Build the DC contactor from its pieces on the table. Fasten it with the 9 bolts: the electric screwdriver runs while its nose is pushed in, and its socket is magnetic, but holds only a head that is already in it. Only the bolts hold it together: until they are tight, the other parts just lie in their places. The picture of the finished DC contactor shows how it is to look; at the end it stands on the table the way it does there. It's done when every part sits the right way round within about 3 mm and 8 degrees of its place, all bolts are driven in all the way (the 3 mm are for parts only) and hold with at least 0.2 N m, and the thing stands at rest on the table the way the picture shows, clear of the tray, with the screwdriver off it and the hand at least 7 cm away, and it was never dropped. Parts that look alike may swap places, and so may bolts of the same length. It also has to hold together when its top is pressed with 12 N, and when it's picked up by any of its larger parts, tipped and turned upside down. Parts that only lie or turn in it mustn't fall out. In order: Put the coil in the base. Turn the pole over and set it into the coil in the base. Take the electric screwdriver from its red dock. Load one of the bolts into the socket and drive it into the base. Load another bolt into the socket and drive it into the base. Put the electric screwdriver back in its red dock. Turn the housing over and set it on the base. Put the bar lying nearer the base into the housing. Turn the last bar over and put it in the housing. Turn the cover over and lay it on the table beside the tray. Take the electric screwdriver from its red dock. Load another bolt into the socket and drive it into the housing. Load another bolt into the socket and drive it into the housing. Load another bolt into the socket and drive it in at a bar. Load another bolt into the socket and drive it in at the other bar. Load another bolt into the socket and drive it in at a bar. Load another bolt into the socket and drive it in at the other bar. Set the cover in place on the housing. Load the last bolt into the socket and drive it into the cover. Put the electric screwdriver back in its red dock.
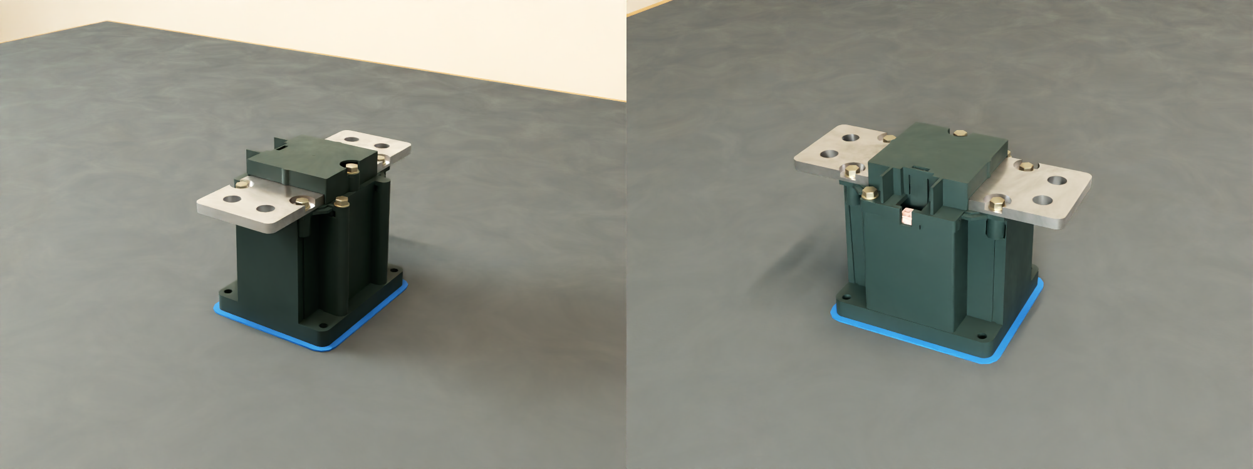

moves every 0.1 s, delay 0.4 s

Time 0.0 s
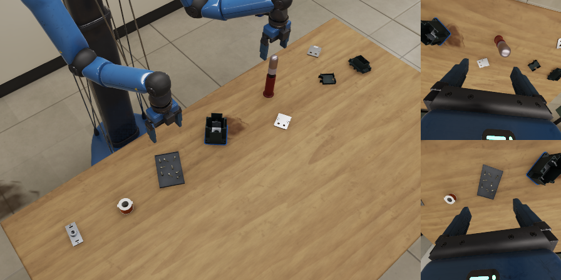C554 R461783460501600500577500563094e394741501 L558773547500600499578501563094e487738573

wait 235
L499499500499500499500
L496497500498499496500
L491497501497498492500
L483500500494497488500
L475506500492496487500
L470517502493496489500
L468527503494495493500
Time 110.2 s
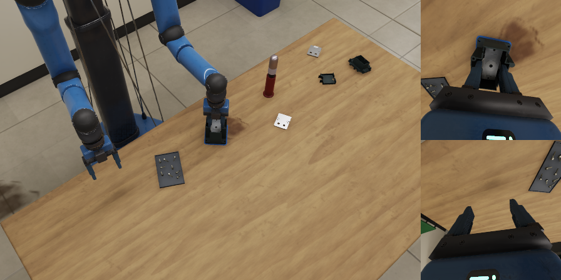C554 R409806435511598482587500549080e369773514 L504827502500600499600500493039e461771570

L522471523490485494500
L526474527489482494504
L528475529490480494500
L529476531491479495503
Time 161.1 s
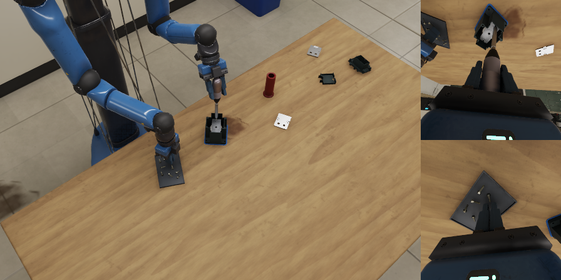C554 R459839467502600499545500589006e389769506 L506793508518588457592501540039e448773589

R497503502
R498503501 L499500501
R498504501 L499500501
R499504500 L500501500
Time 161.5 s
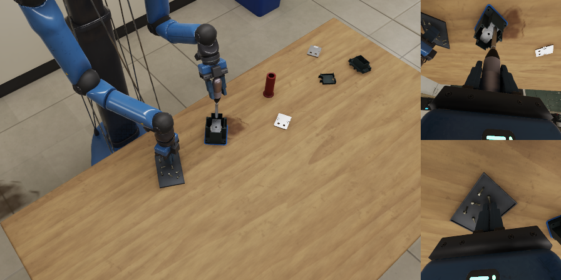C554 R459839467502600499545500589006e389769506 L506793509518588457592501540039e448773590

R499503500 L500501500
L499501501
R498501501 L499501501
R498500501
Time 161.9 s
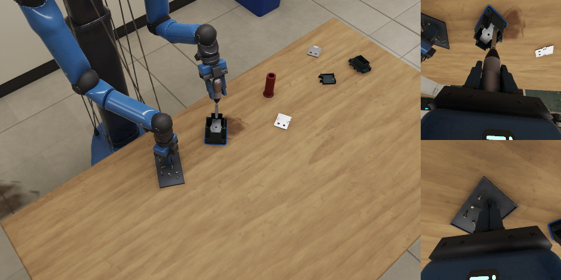C554 R457841468502600499546500589006e388770507 L506793509518588457592501540039e447773590

R498500502
R498500501
hold
R499500501
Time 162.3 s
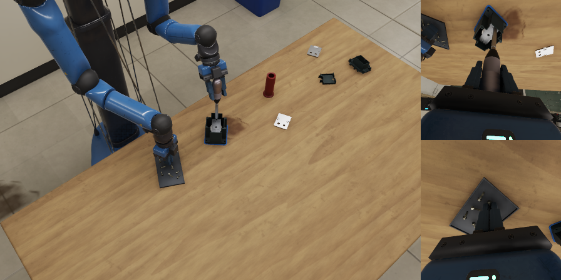C554 R457842468502600499546500589006e387770507 L506794509519588457592500540039e447773590

R499500501500500500494
hold
hold
R500500500
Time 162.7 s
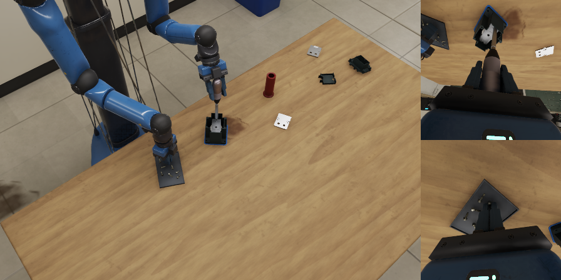C554 R457842468502600499546500589006e387770507 L506795509519588457592500540039e447773590

hold
hold
hold
hold
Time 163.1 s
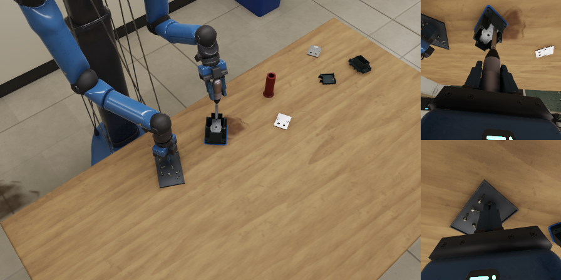C554 R456842469502600499546500589003e387770507 L506794509519588457592500540039e447773590

hold
hold
hold
hold
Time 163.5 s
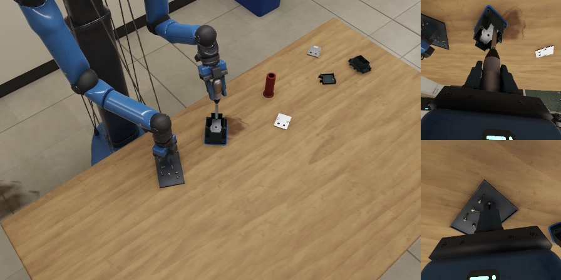C554 R457842468502600499546500589003e387770507 L506794509519588457592500540039e447773590

L500500500
L500502500
L499502501
L499503501
L499503501
L499503501
L499504501
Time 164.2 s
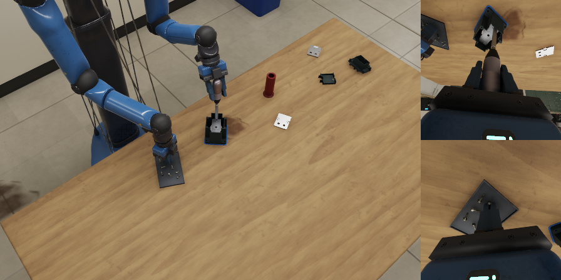C554 R457842468502600499546500589003e387770507 L506795509518588457592501540039e447773590

L499505500
L500505500
L500505500
L499505500
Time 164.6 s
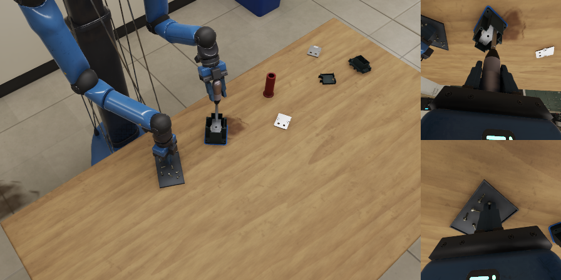C554 R457842469502600499546500589003e387770507 L506796509519588456592500540039e446773591

L499505500
hold
L499505500
hold
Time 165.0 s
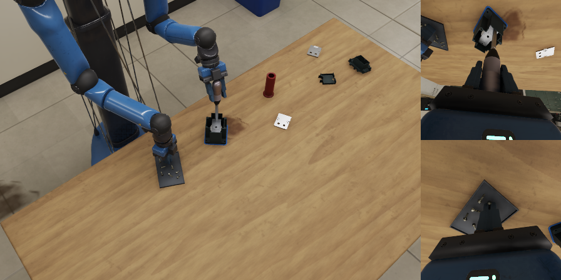C554 R456842469502600499546500589003e387770507 L506797509519588457592500540039e446773591

hold
L499505501
hold
hold
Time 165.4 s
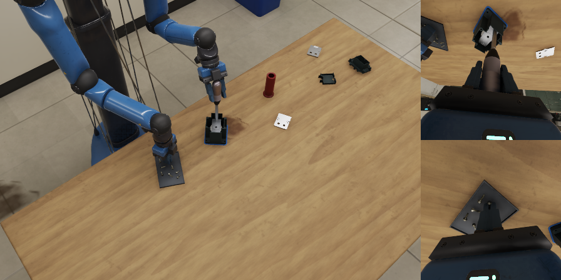C554 R456842469502600499546500589003e387770507 L506797509519588457592500540039e446773592

hold
hold
L500505500
hold
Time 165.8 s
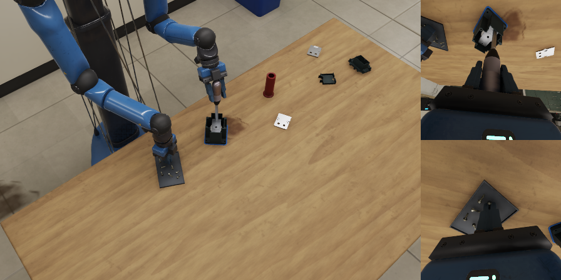C554 R456842469502600499546500589003e387770507 L506797509519588456592500540039e446773592

hold
hold
hold
hold
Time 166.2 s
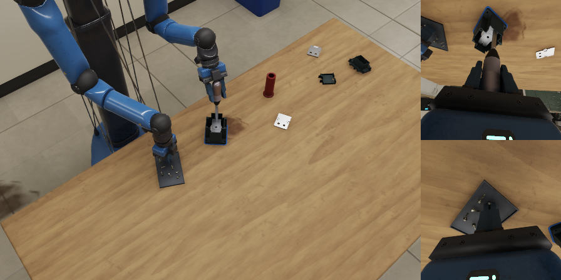C554 R456842469502600499546500589003e387770507 L506797509519588456592500540039e446773592

L500505500
hold
hold
L499505500
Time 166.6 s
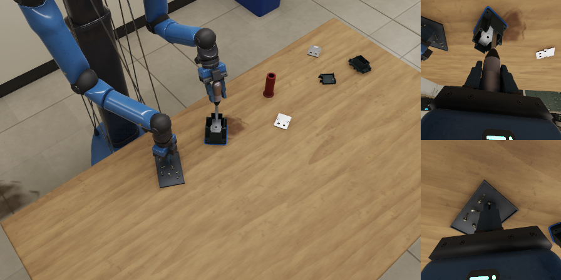C554 R456842469502600499546500589003e387770507 L506798509519588456592500540039e446773592

hold
hold
hold
hold
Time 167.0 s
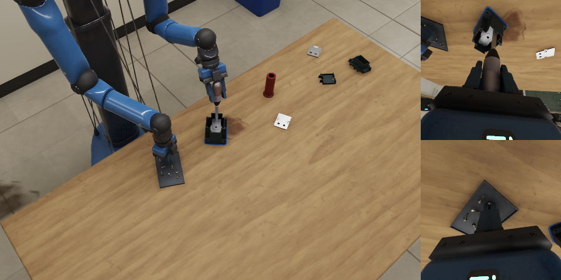C554 R456842469502600499546500589003e387770507 L506798509519588457592500540039e446773591

hold
hold
L500505500
hold
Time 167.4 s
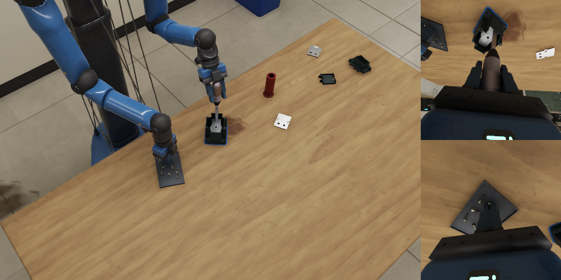C554 R456842469502600499546500589003e387770507 L506798509519588457592500540039e446773592

hold
L499504500
hold
hold
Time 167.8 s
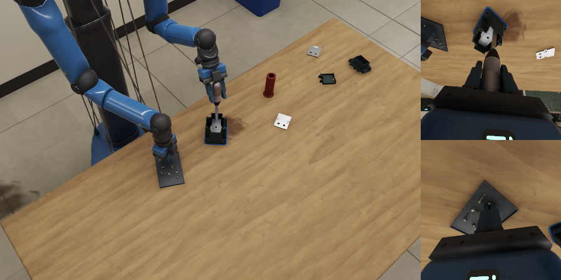C554 R456842469502600499546500589003e387770507 L506798509519588457592500540039e446773592

hold
hold
hold
hold
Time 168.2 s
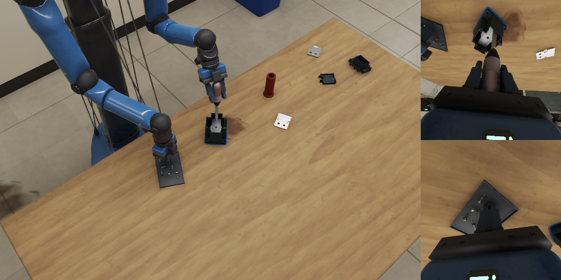C554 R456842469502600499546500589003e387770507 L506798509519588457591500540039e446773592

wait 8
R500498500 L499503501
R500495500 L499502501
R500489499 L499499500
R500482499501501500500 L499495500
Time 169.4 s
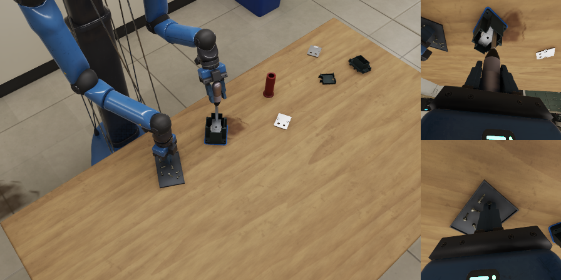C554 R456842469502600499546500589003e387770507 L506798509519588457592500540039e446773592

R501478501504504498500 L500488501
R502479503507508496500 L500479500
R503485505511514494500 L498472498
R505492506516520493500 L494470495
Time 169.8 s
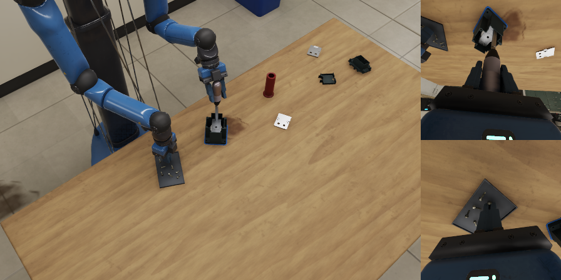C554 R456838468502600499546500589003e386770507 L506797509519588457592500540039e446773592

R507496506520522492500 L487472488
R508497505522523492500 L480478481500501500500
R507496505523523494500 L474484475501502500500
R506496505524522495500 L469489470
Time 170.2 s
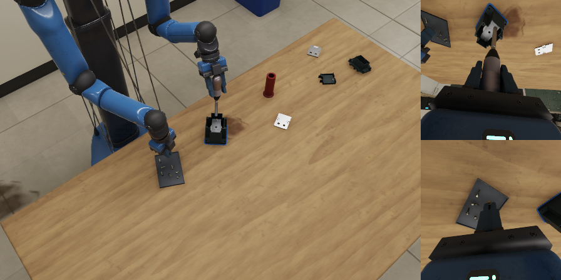C554 R458831470510599512560484579003e385770507 L505788508518588457592501540039e448773589

R505496505524522497500 L467490467500501500500
R506495505525521498500 L467489466
R506495505526520498500 L468489466
R506495505527520499500 L470490468500499501500
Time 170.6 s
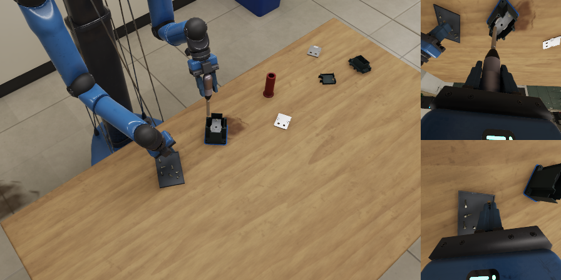C554 R461829472529588538579456543003e385770503 L496780499518589458592500539039e453773582

R506495504527519501500 L476494474
R506495503527517502500 L482499482499499500500
R506494503528516502500 L490505491499499500500
R506494504528516502500 L497508498
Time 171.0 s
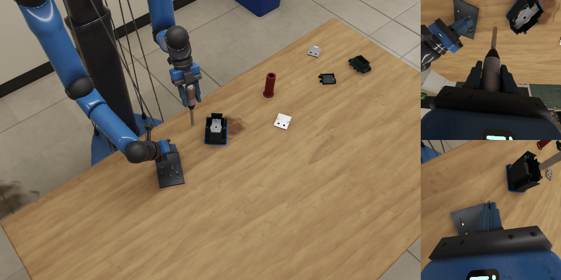C554 R463827474547568557584446495003e384769499 L481775484518589458592500539039e454772572

R506494503528515503500 L500507501
R506494501529514504500 L500504501
R507494502526512503500
R507494504521510503500
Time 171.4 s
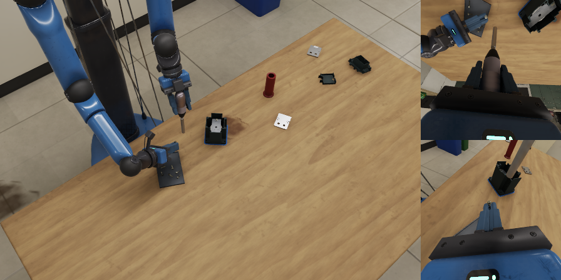C554 R466825476562542566578460452003e385768495 L474777477519589458591500540039e453771566

R509494507515507502500 L500499501
R511494510508504501500
R509495509
R505497506501500500500
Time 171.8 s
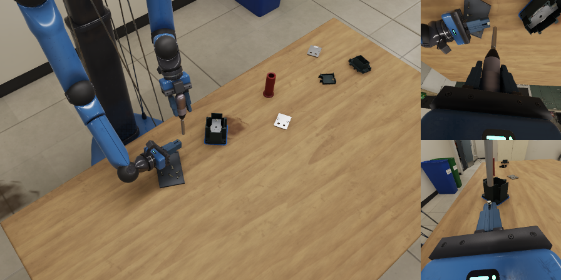C554 R469823477574518565567490426003e387766491 L475778477518589458592500540039e453771567

R503499502
hold
hold
hold
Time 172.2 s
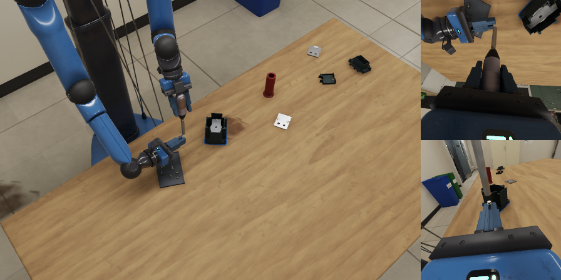C554 R473820480577512563563499422003e387767493 L475778477518589458592500540039e453771567

hold
hold
hold
hold
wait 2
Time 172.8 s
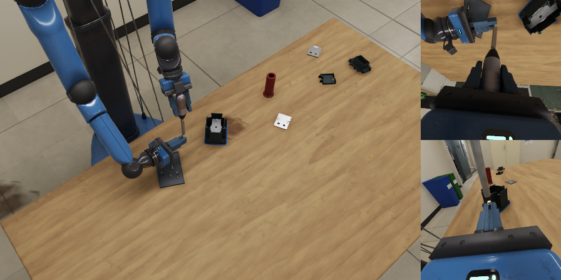C554 R474820480577512563563500422003e388767493 L475778477518589458592500540039e453771567

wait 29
L499501501
L499503501
L500504501
L500504501
L500503501
L500501501
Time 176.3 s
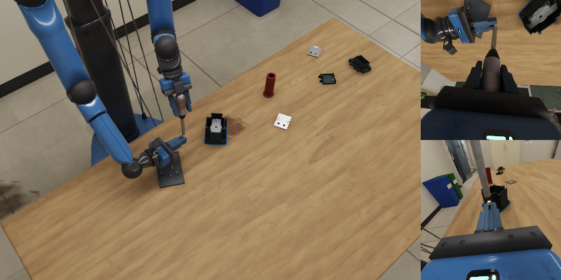C554 R474821480577512563563500422003e388767493 L475779477518589458592500540039e453771567

L499501501
hold
L499500500
L500500500
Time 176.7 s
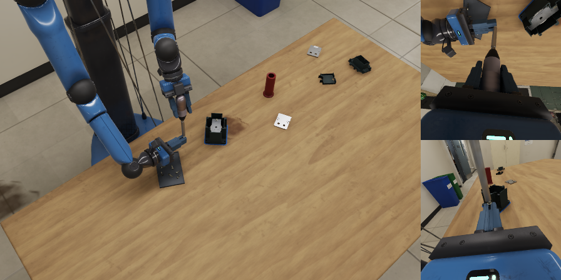C554 R474821480577512563563500422003e388767493 L475781477518589458592500540039e453771569

hold
L500501501
hold
hold
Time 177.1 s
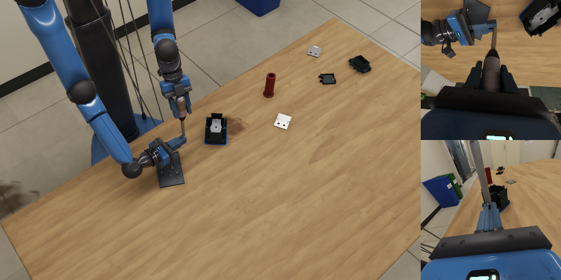C554 R474821480577512563563500422003e388767493 L475782477518589458592500540039e453771569

R500497500
hold
hold
hold
hold
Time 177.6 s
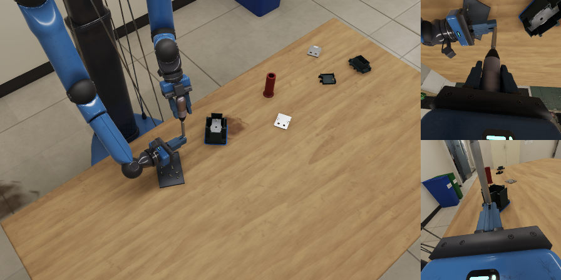C554 R474821480577512563563500422003e388767493 L475782477518589458592500540039e453771570

hold
L499502500
L499503500
L500503500
L500504500
L500505500
L499505501
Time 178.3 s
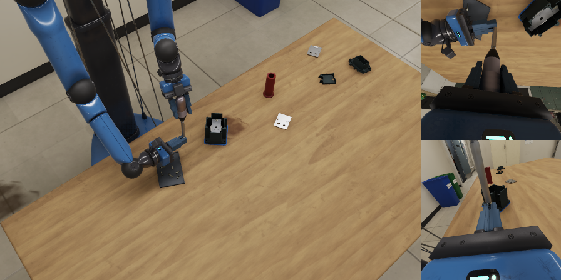C554 R474821480577512563563500422003e388767493 L475782477519589458592500540039e453771569

hold
hold
hold
L499501500
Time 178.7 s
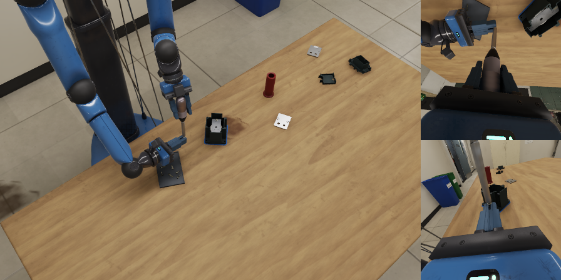C554 R474821480577513563563500422002e387767493 L475783477519589458591500540039e453771570

L499500500
L499499500
hold
hold
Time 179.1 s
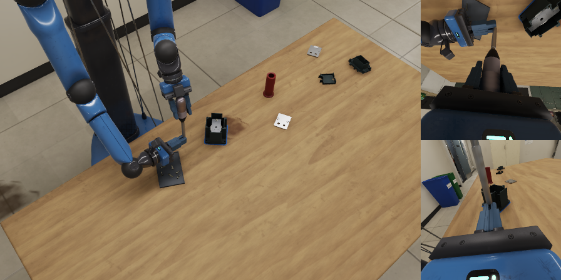C554 R474821480577512563563500422003e387767493 L475783477519588457591500540039e453772570

hold
hold
hold
hold
hold
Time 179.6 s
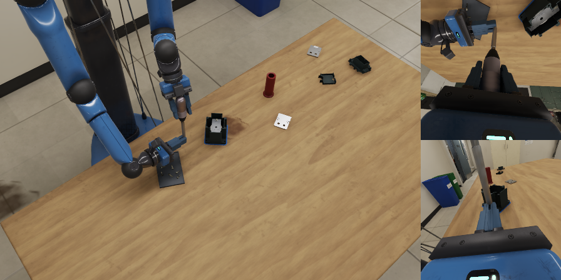C554 R474820480577512563563500423002e387767493 L475783477519588457592500540039e453771570

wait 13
R500499501500500500514
R500499501500500500509
R500499500
R500499500
L501499500
R497499499 L500496500
R494499496500500499507 L501493501
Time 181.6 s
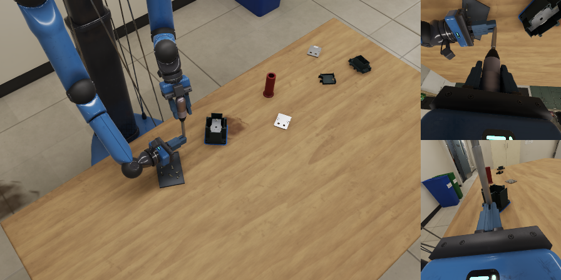C554 R474821480577512563563499423007e387767494 L475783477519589458592500540039e453771570

R490499493498500499500 L504489502
R486498490494499499516 L509488504
R482497488486498498500 L519493509
R480496487479497497522 L530498514
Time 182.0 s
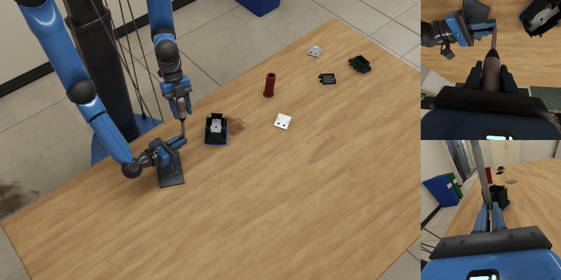C554 R473820480577512563563499423011e387767493 L475783477518589458592500540039e453771570

R479496487474495496500 L538503519
R478496486471494496511 L541506520
R476496485469494497500 L540507518
R475496484469494499511 L535509514
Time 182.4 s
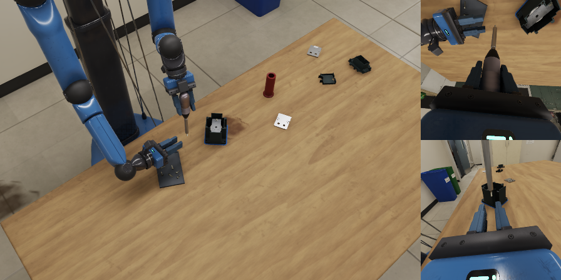C554 R467819475576517562564489424027e383768495 L479779479518589458592500540039e454771569

R474496483469493501500 L523514509
R474495482470492503512 L512517505
R474495480470491505500 L504517503
R473495479470490507509 L500515501
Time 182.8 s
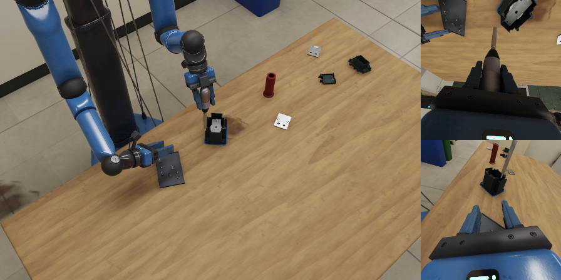C554 R457818469573540556568455442048e376771502 L497782487518589457592501540039e457772573

R471495479472490509500 L499511501
R470494479473490510500 L499505501
R468494478473489513500 L500501500
R465493476474488515500
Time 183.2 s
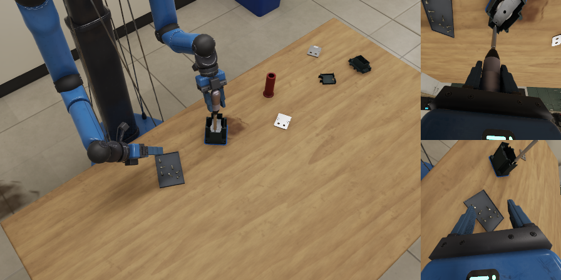C554 R446815460565566538576439477071e371772509 L504789490518589458592500540039e456772576

R464492476477487517500
R463491475479488519500
R465491476481489519500
R470492480485491518500
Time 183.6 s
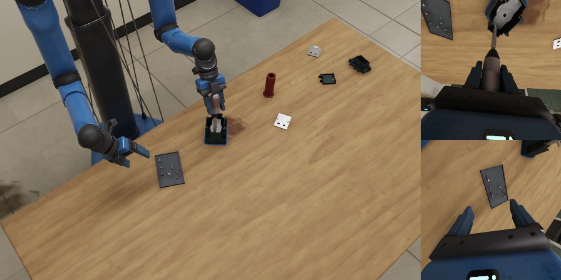C554 R432812451548586514585450515080e369773513 L504793490518589458592500540039e455772578

R479494486491494513500
R488496492495496508500
R495498496
R499500499
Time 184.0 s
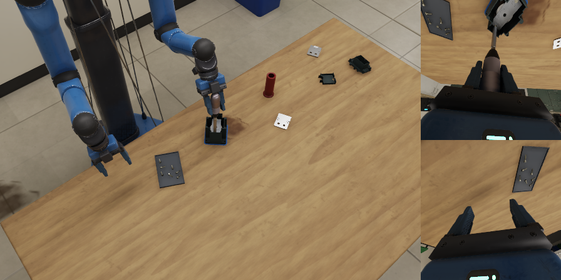C554 R416808440523597490589483542080e368773515 L504793490518589458592500540039e455772578

hold
hold
hold
hold
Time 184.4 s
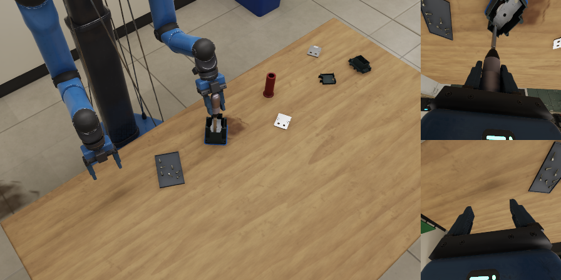C554 R409806436511598482587500549080e369773514 L504793490518589458592500540039e456772578

hold
hold
hold
hold
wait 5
